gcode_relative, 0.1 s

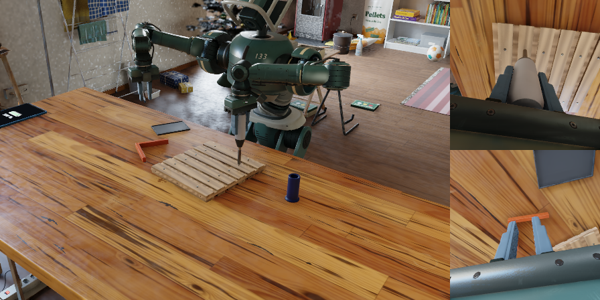R 386 -301 944, 0 1 -100, -88 47 1, 23. L 378 150 931, 0 1 -100, 97 -25 0, 37. Base. Camera 1589 964 1592, -72 -52 -45, -59 80 2

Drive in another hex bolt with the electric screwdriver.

T2 G91 G1 X-0.6 Y-0.4 Z0.1 A0.0 B0.0 C0.0 S0.3
